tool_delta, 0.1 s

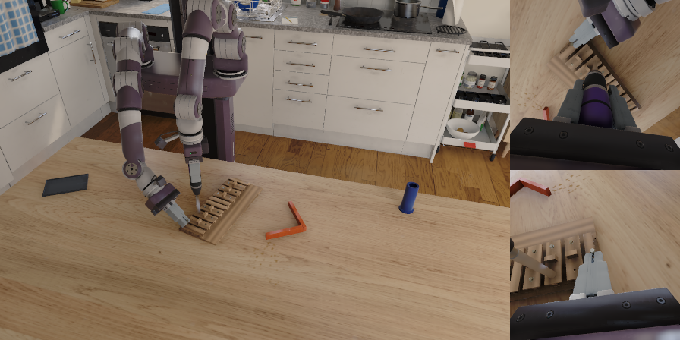R -224 838 896, 68 59 -43, -53 0 -85, 2. L -183 697 954, 0 100 0, -21 0 98, 35. Base. Camera 876, 0 58 81, 100 0 0

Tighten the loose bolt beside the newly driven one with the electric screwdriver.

R494499502500498500498 L500500498500499500491 B500500500
